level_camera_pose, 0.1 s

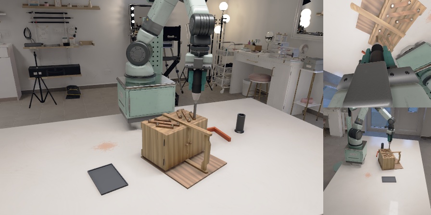R 138 250 894, -1 100 0, -98 -1 19, 35. Camera 549, 1 35 94, 100 -2 0
R535563473499600500402499519035

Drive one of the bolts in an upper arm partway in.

R534560474500600500402500520000
